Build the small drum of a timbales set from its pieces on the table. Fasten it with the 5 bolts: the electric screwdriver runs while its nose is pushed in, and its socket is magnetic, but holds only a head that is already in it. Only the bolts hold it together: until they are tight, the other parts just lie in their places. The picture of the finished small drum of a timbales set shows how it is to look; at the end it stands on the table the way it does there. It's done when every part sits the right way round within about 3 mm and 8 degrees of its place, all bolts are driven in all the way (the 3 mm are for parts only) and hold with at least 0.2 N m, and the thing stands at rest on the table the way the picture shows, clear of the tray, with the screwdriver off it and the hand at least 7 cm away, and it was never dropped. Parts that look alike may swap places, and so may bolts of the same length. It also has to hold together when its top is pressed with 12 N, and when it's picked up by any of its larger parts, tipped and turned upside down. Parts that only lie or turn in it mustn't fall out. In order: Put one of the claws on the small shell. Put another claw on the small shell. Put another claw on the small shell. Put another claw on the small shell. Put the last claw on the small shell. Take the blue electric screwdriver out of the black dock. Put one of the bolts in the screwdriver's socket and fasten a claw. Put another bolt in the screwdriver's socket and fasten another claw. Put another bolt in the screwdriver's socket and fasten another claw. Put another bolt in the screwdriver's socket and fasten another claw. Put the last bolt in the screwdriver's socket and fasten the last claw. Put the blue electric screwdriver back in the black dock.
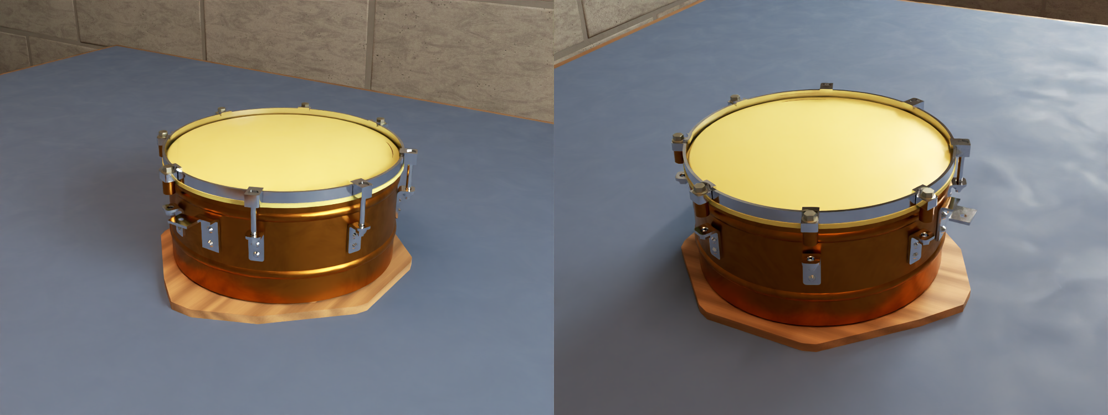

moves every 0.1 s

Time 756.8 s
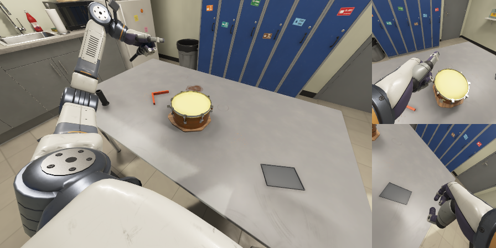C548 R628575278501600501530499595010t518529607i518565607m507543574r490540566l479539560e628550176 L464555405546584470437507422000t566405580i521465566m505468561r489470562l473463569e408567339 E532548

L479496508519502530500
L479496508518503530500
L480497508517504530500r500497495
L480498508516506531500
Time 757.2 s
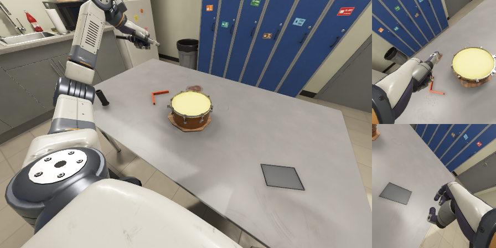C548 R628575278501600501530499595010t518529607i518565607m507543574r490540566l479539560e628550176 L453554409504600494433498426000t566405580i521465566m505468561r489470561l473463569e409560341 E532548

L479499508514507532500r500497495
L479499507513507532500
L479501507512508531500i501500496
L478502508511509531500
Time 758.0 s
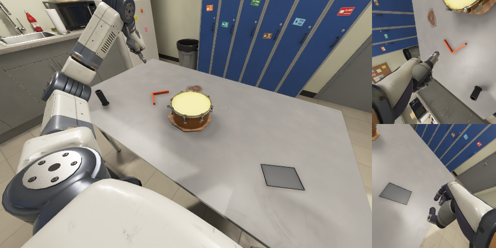C548 R628575278501600501530499595010t518529607i518565607m507543574r490540566l479539560e628550175 L430554418426559532437454438000t566405580i522465565m505468561r489470561l473463569e406557339 E532548

L477504509503510532500r500497495
L477504509502510532500
L476505509501510533500
L475505508500509532500
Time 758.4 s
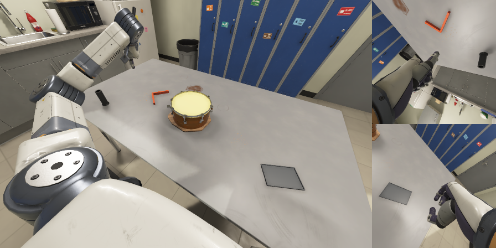C548 R628575278501600501530499595010t518529607i518565607m507543574r490540566l479539560e628550175 L419554423413517546457429444000t566405580i522465565m505468561r489470561l473463569e401557335 E532548

L475505508499509532500
L475504509497509532500
L473504509496509532500
L472504509495508533500
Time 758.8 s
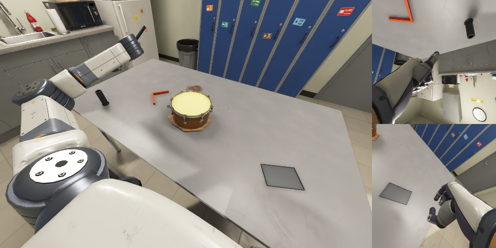C548 R628575278501600501530499595010t518529607i518565607m507543574r490540566l479539560e628550175 L408555427421477558489413451000t566405580i522465565m505468561r489470561l473463569e395557330 E532548

L472503508494508532500
L472502508493507532500
L473501508493507531500
L473502508492506532500
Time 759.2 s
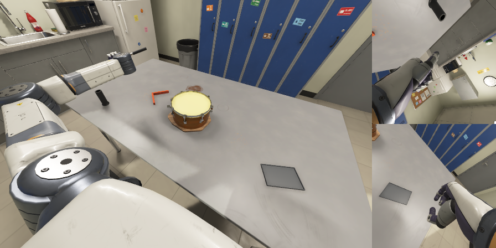C548 R628575278501600501530499595010t518529607i518565607m507543574r490540566l479539560e628550175 L398555432447450568528413459000t566405580i522465565m505468561r489470561l473463569e389556323 E532548

L473502508491506532500
L472501508490505531500
L472500507490505531500
L472500507490505531500
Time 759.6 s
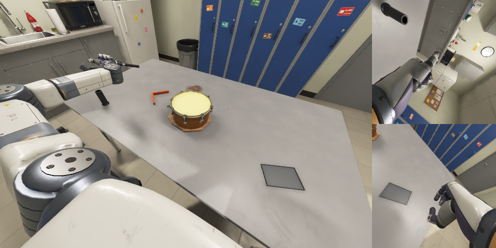C548 R628575278501600501530499595010t518529607i518565607m507543574r490540566l479539560e628550175 L387555436479442579564431466000t565405580i522465565m505468561r489470561l473463569e385553318 E532548

L473499508489504531500
L475499509488503531500
L475499509488503532500r500497495
L475499508487503532500
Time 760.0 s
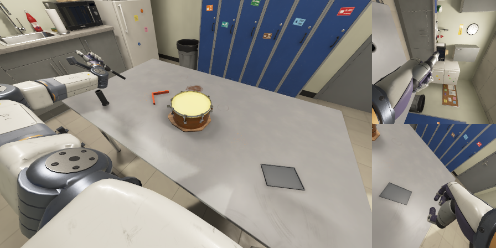C548 R628575278501600501530499595010t518529607i518565607m507543574r490540566l479539560e628550175 L377556440510454588588463471000t565405580i522465565m505468561r489470560l473463569e383551315 E532548

L476499507487502531500
L475500508487501531500
L476502509487501531500
L478507508489501526500r499497495
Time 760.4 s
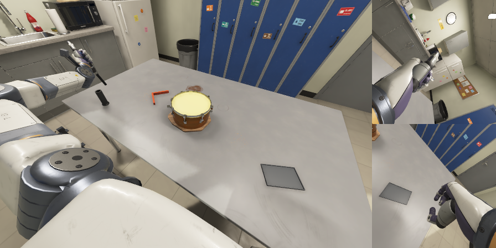C548 R628575278501600501530499595010t518529607i518565607m507543574r490540566l479539560e628550176 L367557444528481594596502472000t565405580i522466565m505468561r489470560l473463569e383550314 E532548

L482515506492501516500
L488521504496500507500
L495521502
L499520500
